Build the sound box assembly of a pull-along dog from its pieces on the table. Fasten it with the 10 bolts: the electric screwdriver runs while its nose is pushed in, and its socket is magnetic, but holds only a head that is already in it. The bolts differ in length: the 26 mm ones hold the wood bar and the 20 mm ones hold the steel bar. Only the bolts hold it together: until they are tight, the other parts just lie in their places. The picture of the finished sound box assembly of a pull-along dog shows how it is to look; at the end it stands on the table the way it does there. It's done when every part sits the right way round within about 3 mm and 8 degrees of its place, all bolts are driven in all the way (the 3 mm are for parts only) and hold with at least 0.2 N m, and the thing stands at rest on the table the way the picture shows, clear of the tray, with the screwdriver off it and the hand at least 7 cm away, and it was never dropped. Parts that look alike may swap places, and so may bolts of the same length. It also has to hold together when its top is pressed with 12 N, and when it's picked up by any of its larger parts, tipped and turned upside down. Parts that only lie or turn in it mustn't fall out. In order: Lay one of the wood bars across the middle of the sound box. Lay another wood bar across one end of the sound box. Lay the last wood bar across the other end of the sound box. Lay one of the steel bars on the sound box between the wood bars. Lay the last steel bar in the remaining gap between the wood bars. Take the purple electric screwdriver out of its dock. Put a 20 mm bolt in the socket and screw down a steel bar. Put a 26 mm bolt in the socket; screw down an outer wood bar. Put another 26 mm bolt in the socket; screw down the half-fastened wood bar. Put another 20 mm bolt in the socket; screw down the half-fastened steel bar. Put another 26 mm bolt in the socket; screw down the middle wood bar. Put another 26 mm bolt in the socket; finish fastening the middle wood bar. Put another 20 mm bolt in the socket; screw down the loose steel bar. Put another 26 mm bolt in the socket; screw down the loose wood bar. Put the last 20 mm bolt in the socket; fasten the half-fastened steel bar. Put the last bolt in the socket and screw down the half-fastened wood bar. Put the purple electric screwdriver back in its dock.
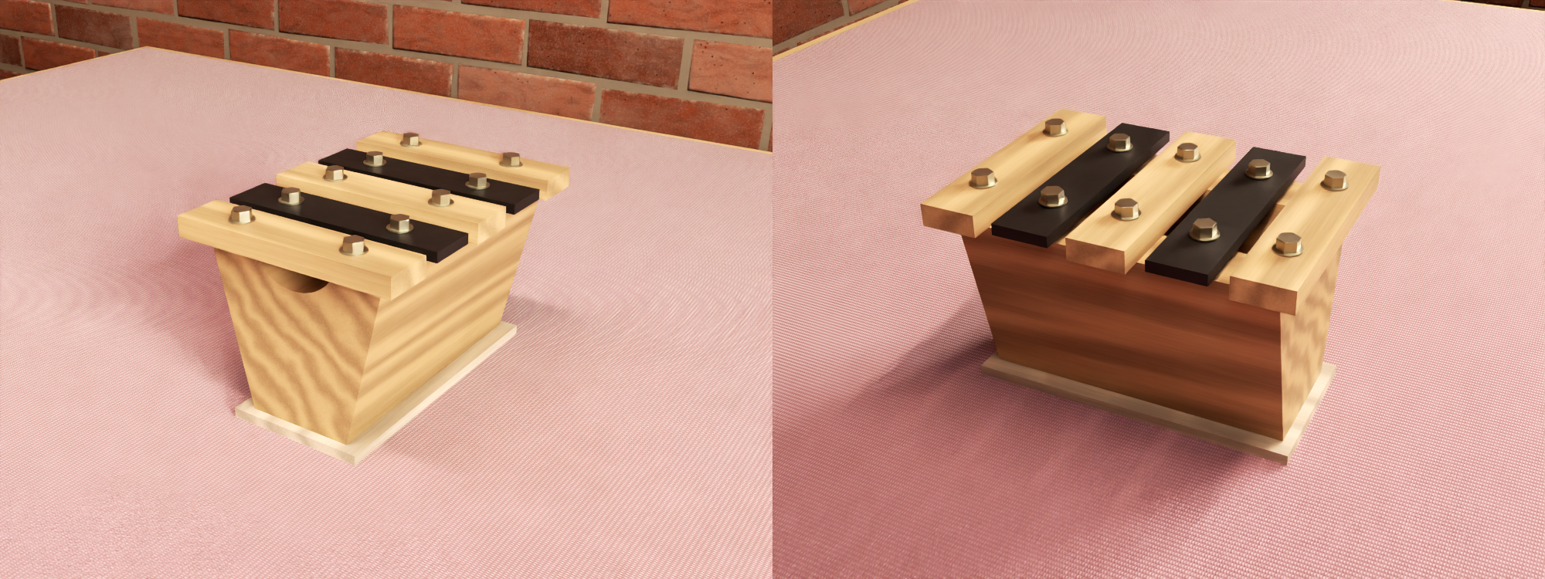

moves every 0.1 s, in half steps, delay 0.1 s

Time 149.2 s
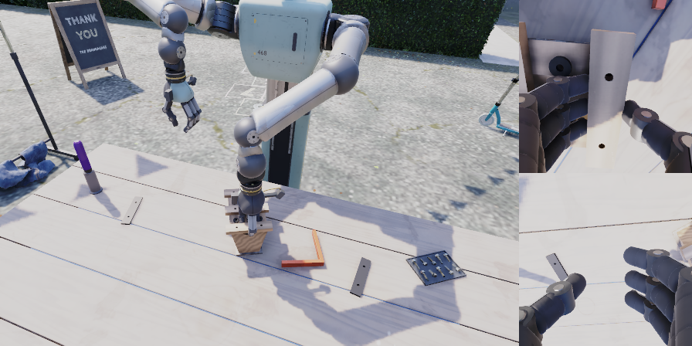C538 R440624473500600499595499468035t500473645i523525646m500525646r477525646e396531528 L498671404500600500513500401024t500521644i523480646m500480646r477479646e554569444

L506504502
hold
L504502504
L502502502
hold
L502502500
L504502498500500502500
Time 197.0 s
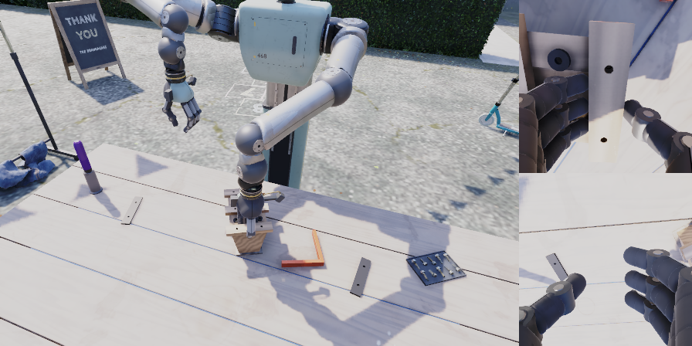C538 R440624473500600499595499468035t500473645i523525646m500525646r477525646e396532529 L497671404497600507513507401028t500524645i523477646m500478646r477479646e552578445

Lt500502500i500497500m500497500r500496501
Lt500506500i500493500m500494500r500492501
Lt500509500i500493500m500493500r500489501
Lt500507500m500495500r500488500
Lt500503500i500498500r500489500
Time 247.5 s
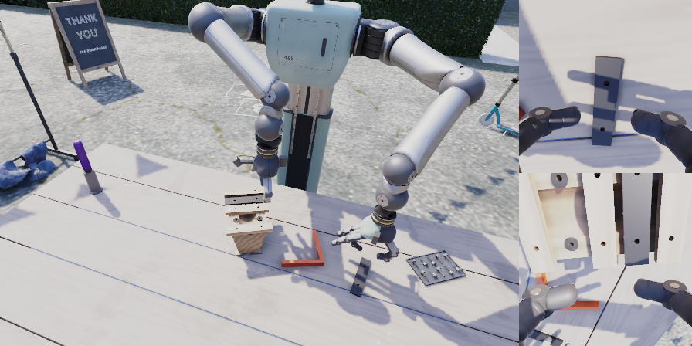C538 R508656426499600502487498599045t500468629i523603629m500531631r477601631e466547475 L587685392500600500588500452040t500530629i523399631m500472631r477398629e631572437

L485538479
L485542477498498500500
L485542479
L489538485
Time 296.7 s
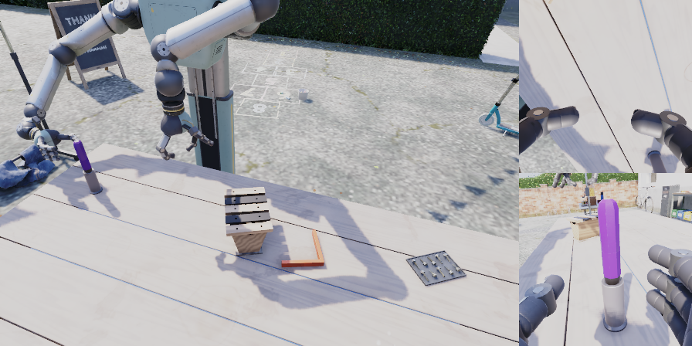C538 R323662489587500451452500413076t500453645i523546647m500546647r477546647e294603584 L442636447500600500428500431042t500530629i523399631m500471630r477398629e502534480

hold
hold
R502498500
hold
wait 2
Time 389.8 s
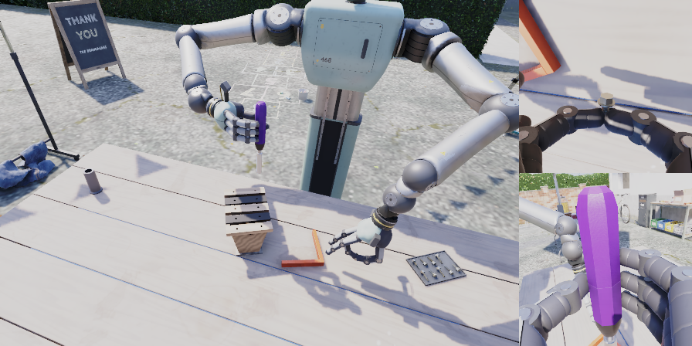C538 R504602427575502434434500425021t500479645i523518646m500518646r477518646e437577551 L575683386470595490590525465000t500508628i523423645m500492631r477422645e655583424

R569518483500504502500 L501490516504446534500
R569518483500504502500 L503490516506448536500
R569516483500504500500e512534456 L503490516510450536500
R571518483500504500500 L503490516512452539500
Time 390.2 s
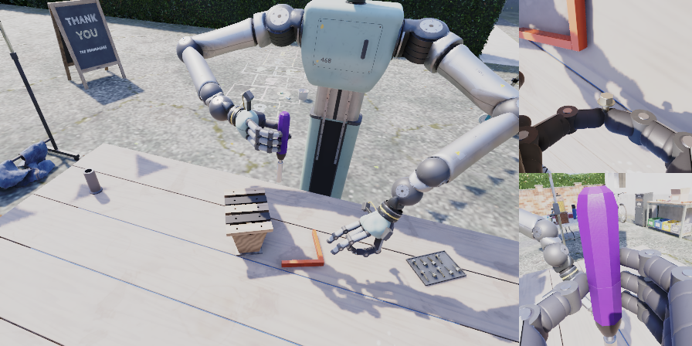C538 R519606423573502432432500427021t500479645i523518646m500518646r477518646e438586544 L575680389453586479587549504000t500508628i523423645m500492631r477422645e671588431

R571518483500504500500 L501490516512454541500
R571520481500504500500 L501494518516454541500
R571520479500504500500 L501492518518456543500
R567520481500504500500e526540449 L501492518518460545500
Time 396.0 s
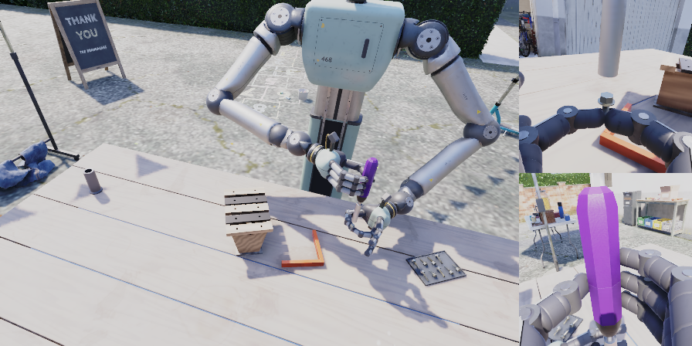C538 R573626405566502425425500434021t500479645i523518646m500518646r477518646e467619509 L574671404415499447447500585000t500508629i523423645m500492631r477422645e685620468

R500508504
R500510504
R500510504 Lt500484488
R500510504
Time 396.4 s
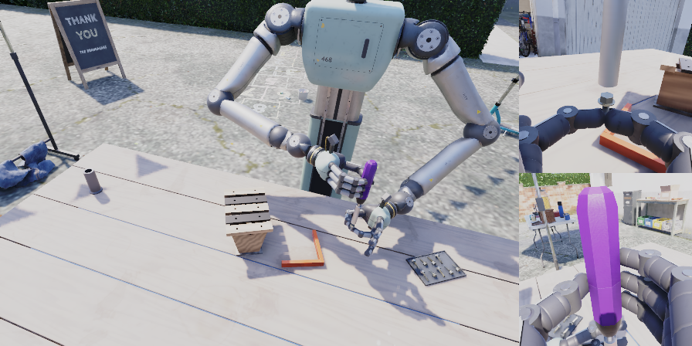C538 R573629405566502425425500434021t500479645i523518646m500518646r477518646e468620509 L574671404415499447447500585000t500508629i523423645m500492631r477422645e685620468

R498508504
hold
R500500502
hold
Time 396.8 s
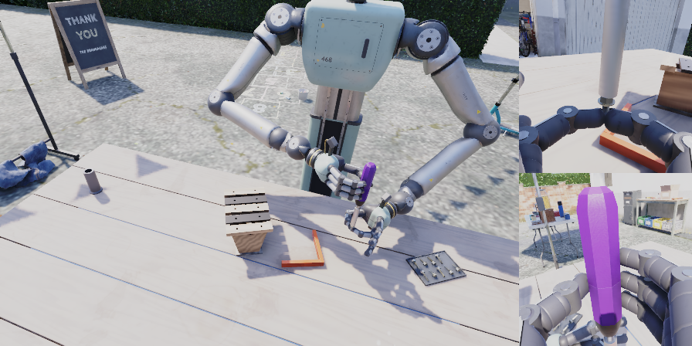C538 R573630405566502425425500434021t500479645i523518646m500518646r477518646e468621510 L574671404415499447447500585000t500508629i523423645m500492631r477422645e685620468

R500500502
R500500504
Rr500483494
R498500504
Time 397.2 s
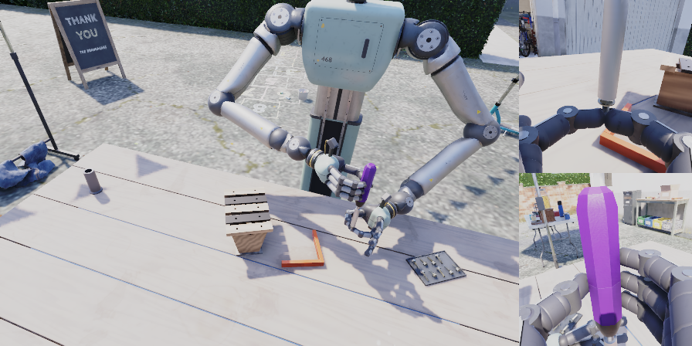C538 R573631405566502425425500434021t500479645i523518646m500518646r477518646e468621510 L574671404415499447447500585000t500508629i523423645m500492631r477422645e685620468

R496500504500498500500
R496500500500492500500r500482493
R498496498500490500500
R500498500500500500500
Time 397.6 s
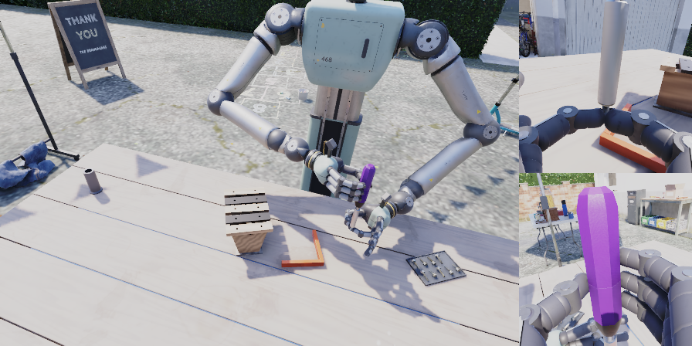C538 R573632405569502427427500431021t500479645i523518646m500518646r477518646e468621510 L573671404415499447447500585000t500508629i523423645m500492631r477422645e685620468

R502500502498510500500
R504500506498514500500
R502500508500512500500
R498502504500500500500
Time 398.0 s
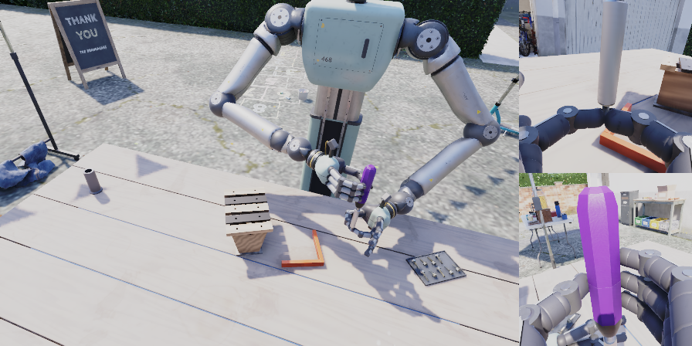C538 R573632405564502423423499436021t500479645i523518646m500518646r477518646e469622511 L574672404415499447447500585000t500508629i523423645m500492631r477422645e685620468

R496502502500492500500
R496500500500494500500
hold
hold
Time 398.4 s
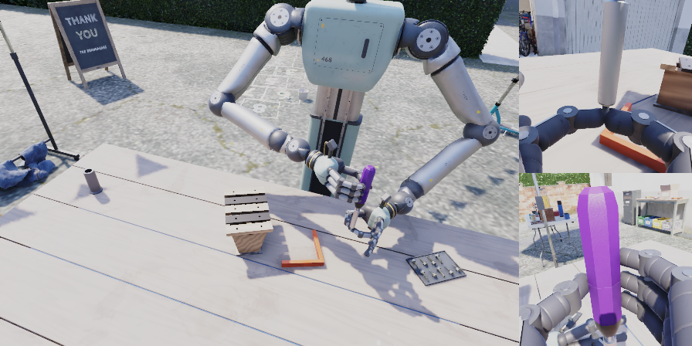C538 R573632405566502425425500434021t500479645i523518646m500518646r477518646e469622511 L573672404415499447447500585000t500508629i523423645m500492631r477422645e685621468

hold
R500500504
hold
Re596606588
hold
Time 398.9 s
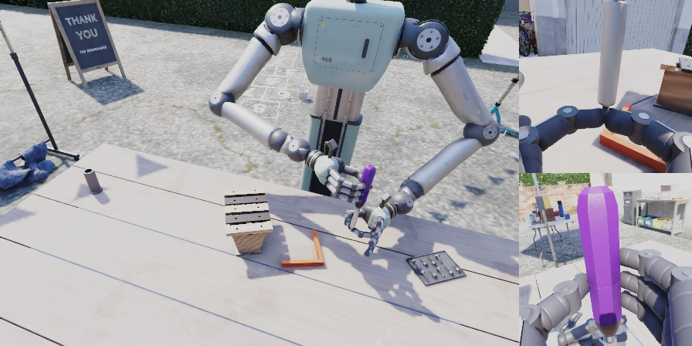C538 R573632405566502425425499434021t500479645i523518646m500518646r477518646e469622511 L574672404415499447447500585000t500508629i523423645m500492631r477422645e685621468

hold
hold
hold
hold
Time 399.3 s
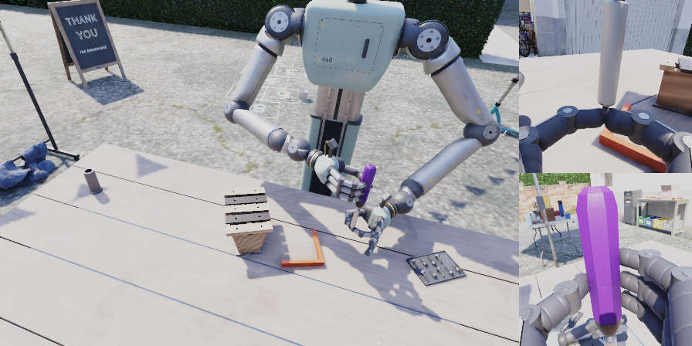C538 R573632406566502425425499434021t500479645i523518646m500518646r477518646e481635522 L574672404415498447447500585000t500508629i523423645m500492631r477422645e685621468

hold
hold
hold
hold
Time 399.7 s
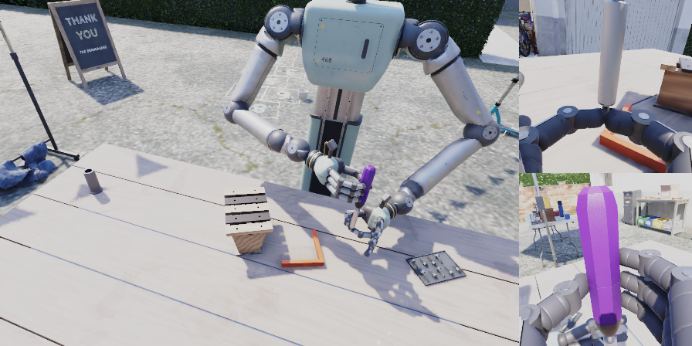C538 R573632405566502425425500434021t500479645i523518646m500518646r477518646e481635522 L573672404415499447447500585000t500508629i523423645m500492631r477422645e685621468

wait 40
Lt500487491m500523482
Lt500495497m500509495
Lt500501500m500501500
Lm500499500
Lt500501499
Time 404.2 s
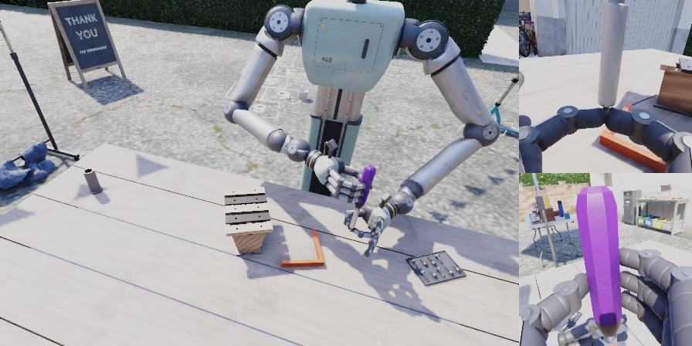C538 R573633405566502425425499434021t500479645i523518646m500518646r477518646e481635522 L573671404415498447447500585000t500509629i523423645m500492631r477422645e685621468

Lm500498500
Lt500504500m500496500
Lt500507500i500492496m500493500r500492496
Li500484491r500485491
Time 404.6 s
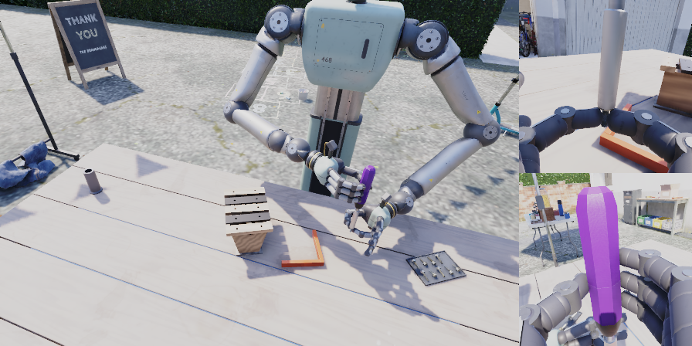C538 R573633405566502425425499434021t500479645i523518646m500518646r477518646e481635522 L573671404415498447447500585004t500511629i523422645m500489631r477422645e685621468

Li500483491r500484491
Li500487492r500485490
Li500490492r500489492
Li500495496
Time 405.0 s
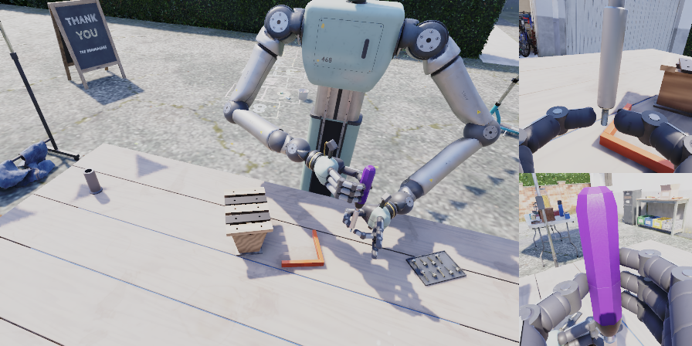C538 R573633405566502425425499434021t500479645i523518646m500518646r477518646e481635522 L574671404415499447447500585014t500516628i523404635m500485631r477403634e685621468

hold
Lr500497497
L500498504i500496496
L504498506
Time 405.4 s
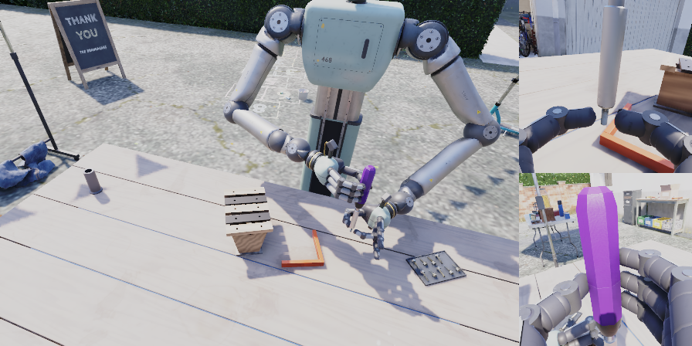C538 R573633405566502425425499434021t500479645i523518646m500518646r477518646e481635522 L574671404415499447447500585015t500517628i523400631m500484631r477399631e685621468

L512496511r500497497
R498496504 L519496513498500498500t500499501m500502500r500497498
R492494508 L533500515496500490500t500496501m500505500
R479492511500498500500 L545506516493502480500t500496498i500498498m500508496r500499499
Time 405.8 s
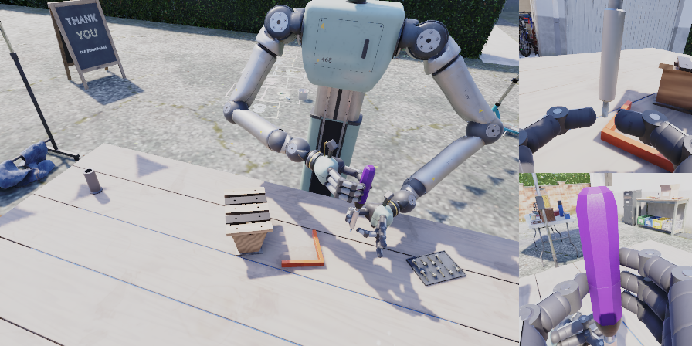C538 R573632405566502425425499434021t500479645i523518646m500518646r477518646e481635522 L577671406415500447447501585013t500516629i523401632m500485631r477399630e687619469

R459490514 L558510511486506463500t500489494i500500499m500517490r500504503
R441484517500498500500 L566514501480508449500t500485490i500503502m500522484r500506505
R425476523500496500500 L574516491477514437500t500488493i500505504m500515490r500506505
R413472526500494500500 L577518489475520431500t500503503i500496497m500493505r500496497
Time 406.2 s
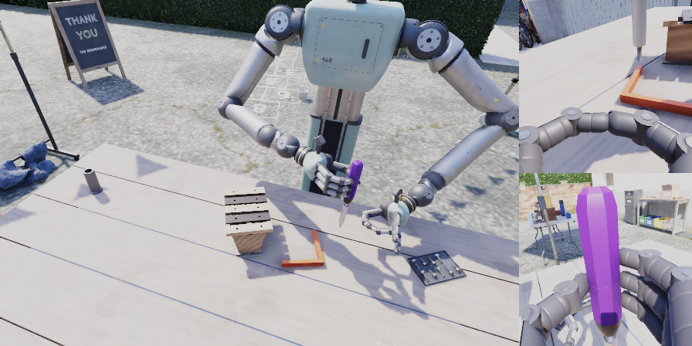C538 R563630409567502426426500433021t500479645i523518646m500518646r477518646e475632525 L590675407416520450455526585000t500509625i523406637m500496626r477402633e697608468

R409472530500494498500e432452537 L579518487475524431500i500493494m500494505
R406478534498494498500 L579518489477528431500i500495495
R402486532498494500500 L580514492479534433500i500496497
R403494530500494500500 L578514495481538435500i500495496
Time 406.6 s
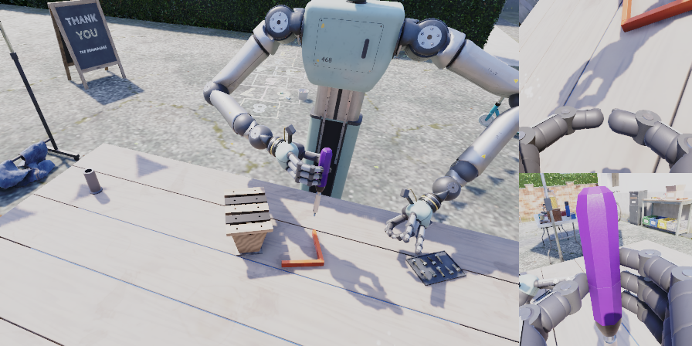C538 R543626415571502429429500429021t500479645i523518646m500518646r477518646e461623534 L608680404426553458494557582004t500512628i523404635m500490630r477398630e705589465

R397498531500494500500 L580518492485544435500i500496496
R398500536500494500500 L575520489489546439500i500496497
R398500536500496500500 L575518489493550442500i500496496
R402502536500496500500e468448537 L572516491496554444500
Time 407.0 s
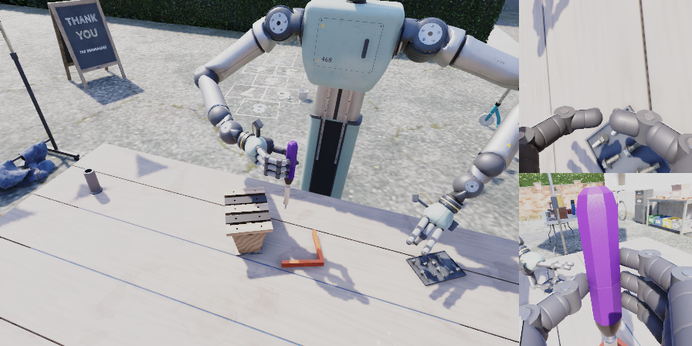C538 R521625422573502432432500427021t500479645i523518646m500518646r477518646e451612544 L626685402446579472547556568005t500512629i523400631m500490631r477398629e708580464

R400498532498494500500 L572518491498556446500i500498498
R401496528498494500500 L571522489502556450500e470508457
R405496526500496500500 L565524487506552458500
R409496526500496500500 L557524487508544464500
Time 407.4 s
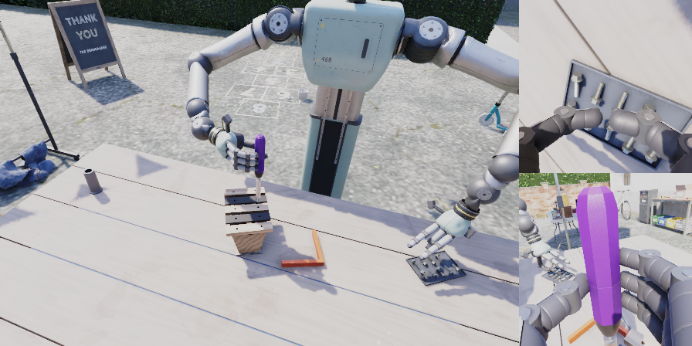C538 R499625429576502435435499424021t500479645i523518646m500518646r477518646e445601552 L642690400472595489587530538005t500512629i523398629m500490631r477398629e704580458

R425498525500496500500 L536526494507530474500
R443502519500496500500 L518522497505518486500
R465506514 L508516500502508494500
R484508509 L504508502
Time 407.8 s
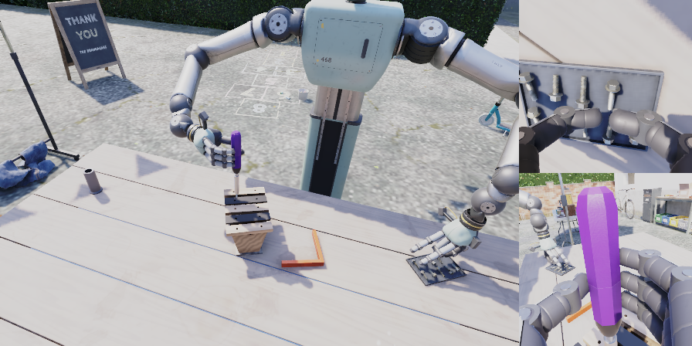C538 R484626433578503437437500422021t500479645i523518646m500518646r477518646e442595554 L650695398485599497597515520005t500512629i523398629m500490631r477398629e698583451

R494508506 L502504502
hold
R500500502
hold
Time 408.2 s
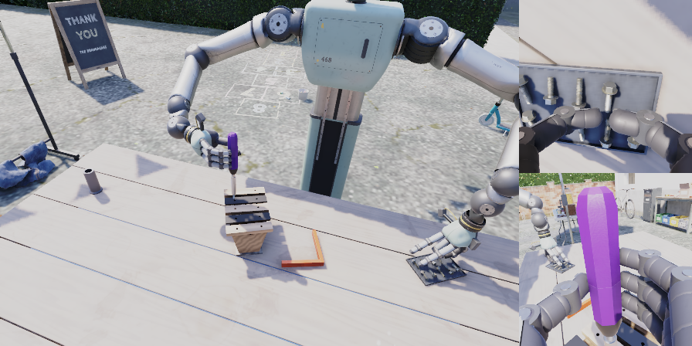C538 R483627434578503437437500422021t500479645i523518646m500518646r477518646e442595554 L650696398486599497597514520005t500512629i523398629m500490631r477398629e697584451

hold
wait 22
R502504504
R504516508
R504520508
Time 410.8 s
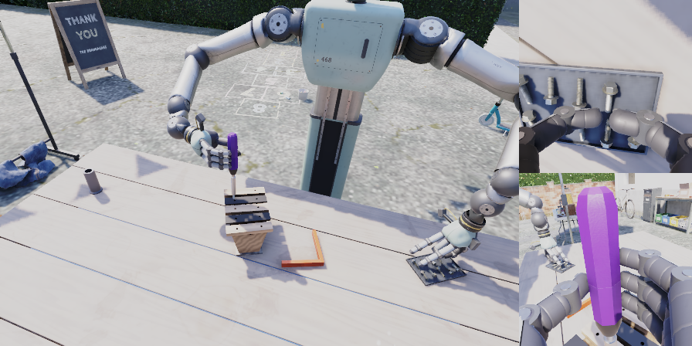C538 R483628434578503437437500422021t500479645i523518646m500518646r477518646e442595554 L650696398486599497597514520005t500512629i523398629m500490631r477398629e697584451

R502516506
R502514504
R502516504
R500514502
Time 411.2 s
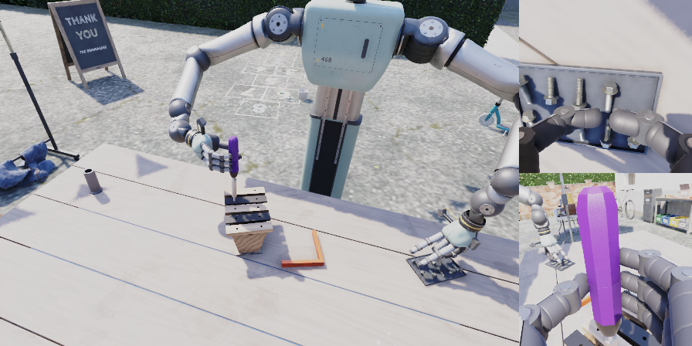C538 R483631435578502437437499422021t500479645i523518646m500518646r477518646e443597554 L650696398486599497597514520005t500512629i523398629m500490631r477398629e697584451

hold
R500500502i500483494
R502500504
R502506504
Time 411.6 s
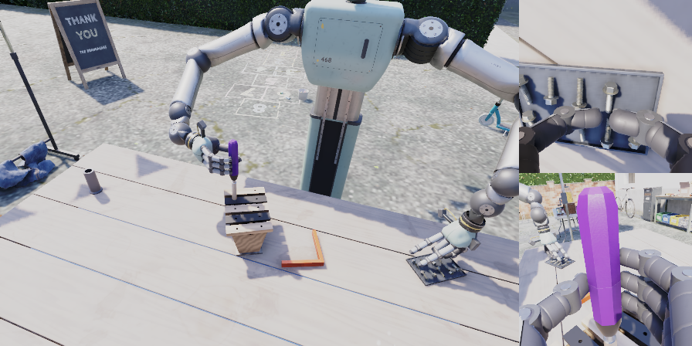C538 R483634434578503437437500422021t500479645i523518646m500518646r477518646e443597554 L650696398486599497597514520005t500512629i523398629m500490631r477398629e697584451

R502510502
R502514502
R498512504
hold
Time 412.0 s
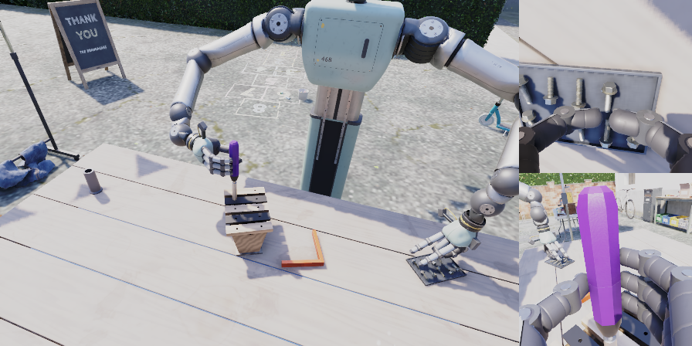C538 R484635435578502437437499422021t500479645i523518646m500518646r477518646e444598553 L650696398486599497597515520005t500512629i523398629m500490631r477398629e697584451

R498506502i500483493
R500508502
R500510502
hold
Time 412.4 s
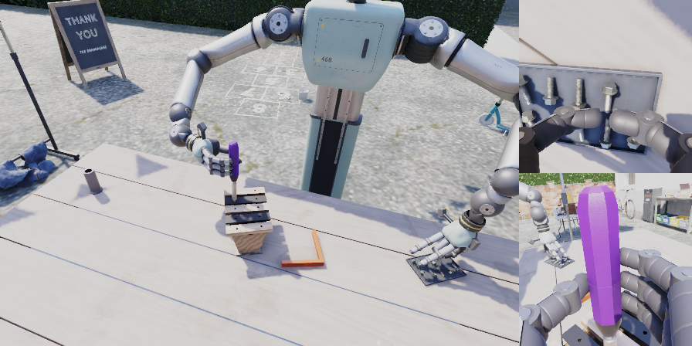C538 R483635434578502437437499422021t500479645i523518646m500518646r477518646e444599553 L650696398486599497597514520005t500512629i523398629m500490631r477398629e697584451

R502508504
R500508506
hold
R500508504
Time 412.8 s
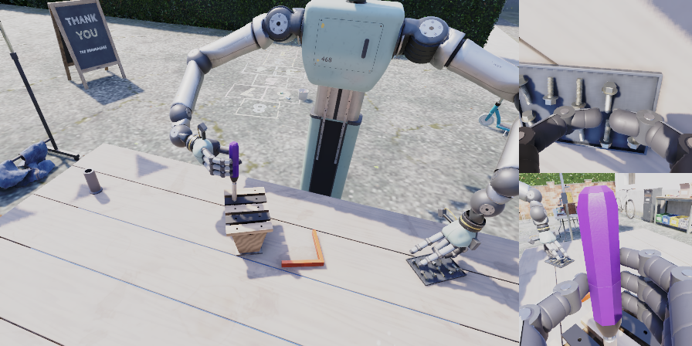C538 R483636435578502437437499422021t500479645i523518646m500518646r477518646e444599553 L650696398486599497597514520005t500512629i523398629m500490631r477398629e697584451

R500510502
hold
R500508504
R500508504500500498500
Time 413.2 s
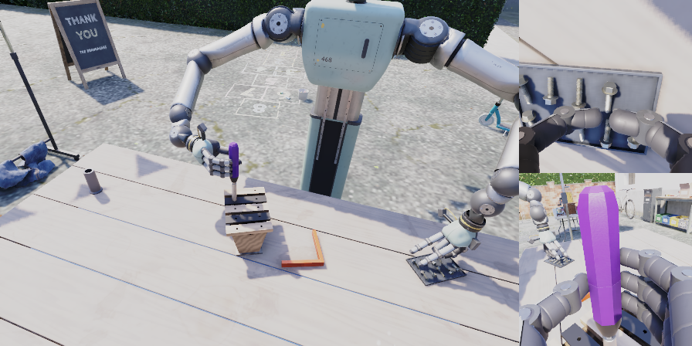C538 R483636434578502437437499422021t500479645i523518646m500518646r477518646e444599553 L650696398486599497597515520005t500512629i523398629m500490631r477398629e697584451

R500510504
hold
hold
hold
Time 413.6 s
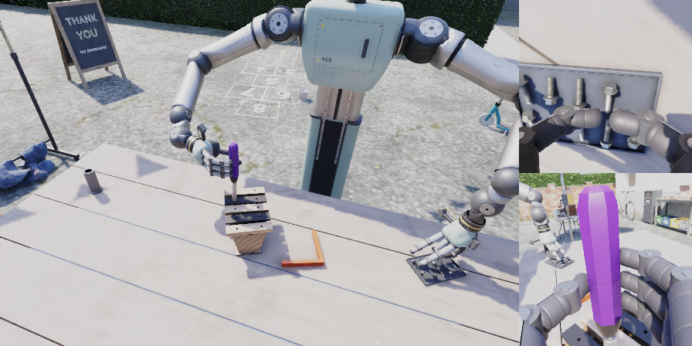C538 R483636435578501438438499422021t500479645i523518646m500518646r477518646e444600552 L650696398486599497597515520005t500512629i523398629m500490631r477398629e697584451

R500510504
R500510504500500498500
hold
hold
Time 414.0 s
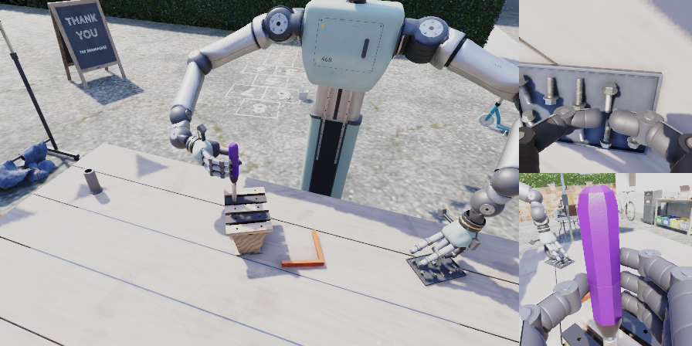C538 R483637435578500438438499422021t500479645i523518646m500518646r477518646e444600552 L650696398486599497597515520005t500512629i523398629m500490631r477398629e697584451

hold
R500510504
hold
Rt500529486i500481493m500480492
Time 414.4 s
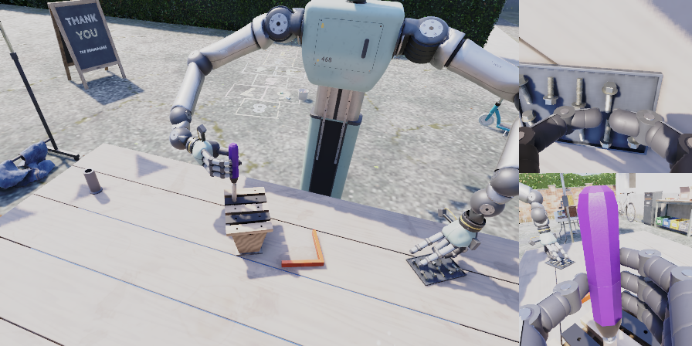C538 R483637435578500438438499422021t500480644i523519647m500518647r477518647e444600552 L650696398486599497597514520005t500512629i523398629m500490631r477398629e697584451

R500508502i500479492m500479491r500480492
R502510502i500480492
Ri500481492
hold
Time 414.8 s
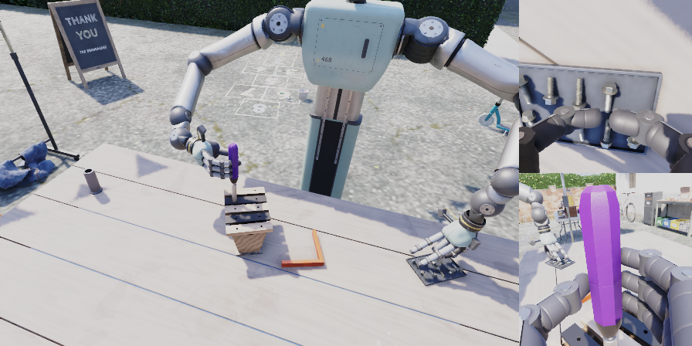C538 R483637434578500438438499422021t500480644i523519647m500518647r477518646e444600552 L650696398486599497597515520005t500512629i523398629m500490631r477398629e697584451

hold
hold
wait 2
Re552590494
hold
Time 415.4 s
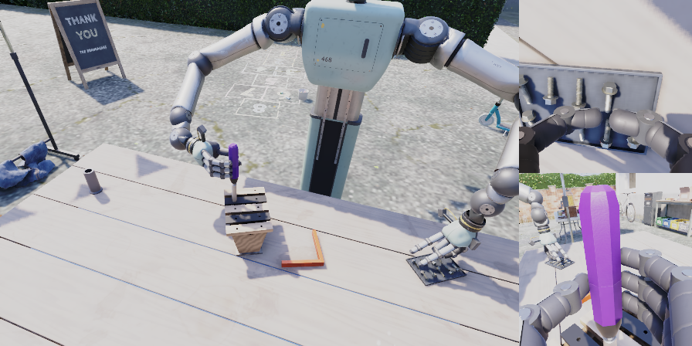C538 R483637434578500438438499422021t500479644i523519646m500518647r477518646e444600552 L650696398486599497597515520005t500512629i523398629m500490631r477398629e697584451

R499510512502500500500m500481492r500483493
hold
hold
Rr500482493
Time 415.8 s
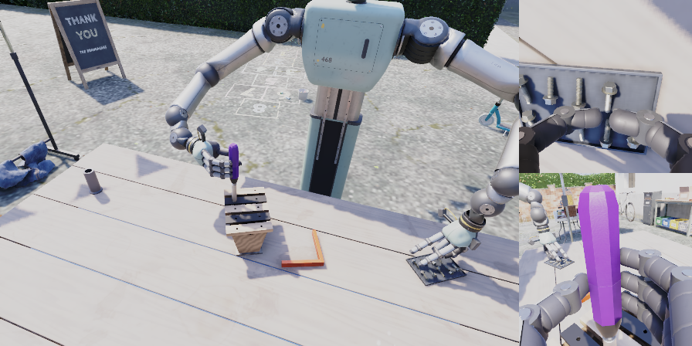C538 R483637434578500437437499422021t500479644i523518646m500518646r477518646e451611552 L650696398486599497597515520005t500512629i523398629m500490631r477398629e697584451

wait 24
Ri500481492
hold
hold
hold
hold
hold
hold
hold
hold
hold
hold
hold
hold
hold
hold
hold
hold
hold
hold
hold
hold
hold
hold
hold
Rr500483494
hold
hold
hold
hold
hold
hold
hold
hold
hold
hold
hold
hold
hold
hold
hold
hold
hold
hold
hold
hold
R500506504 L498500504500502498500
R500502504 L498504506
R500492504 L496508506498502500500
R500482504 L498510504
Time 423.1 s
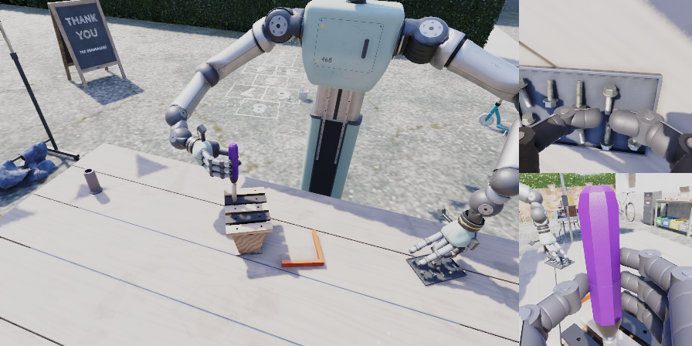C538 R483637434578500438438499422021t500479644i523518646m500518646r477518646e451611552 L650696399487599497597514520005t500512629i523398629m500490631r477398629e697584450

R500474504 L500512502
R500464502i500481492r500482493 L500510500
R502472502 L500510502
R502484504 L500510502500500498500
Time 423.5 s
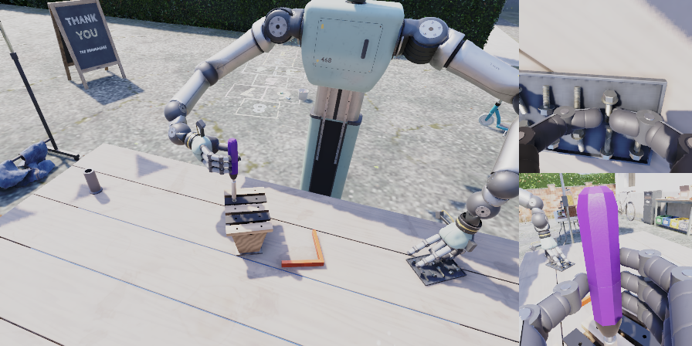C538 R483632434578501438438499422021t500479644i523518646m500518646r477518646e450610553 L649699399486599497597514519005t500512629i523398629m500490631r477398629e697585450

R502492504 L500508502
R500496502 L500504502
hold
L500500504
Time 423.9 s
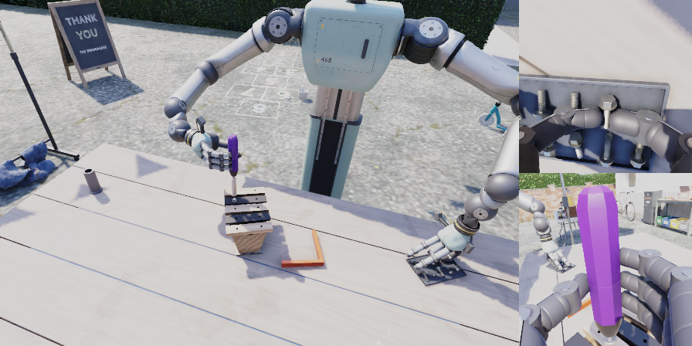C538 R483630435578501438438499422021t500479644i523518646m500518646r477518646e450610554 L649701399487599497597513519005t500512629i523398629m500490631r477398629e696586450

Lm500501500
Lt500496500m500504500
Lm500505500
Lt500496500m500505500
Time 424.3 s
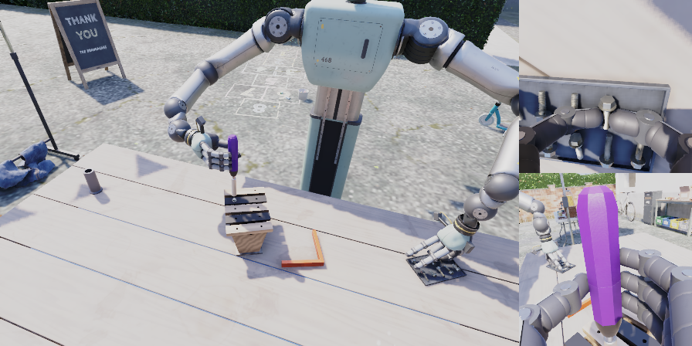C538 R483630435578501438438499422021t500479644i523518646m500518646r477518646e450610554 L649701399487599497597513519003t500512629i523398629m500491631r477398629e696586450

Lt500498498i500501501m500505496r500501500
Li500503503r500502501
Li500504503r500502502
L500496502i500504504m500504498
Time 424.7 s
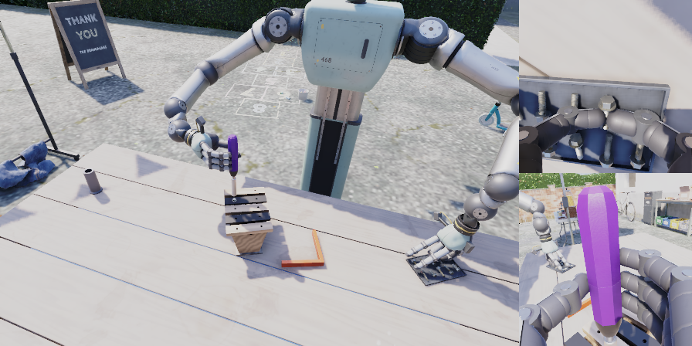C538 R483630435578501438438499422021t500479644i523518646m500518646r477518646e450610554 L649701399487599497597513519000t500511628i523398630m500493630r477401632e696586450

L500492502t500498499
L502484500i500502502r500499499
L502478500t500497499i500500499m500505498
L500474502t500496498i500500499m500506497r500501501
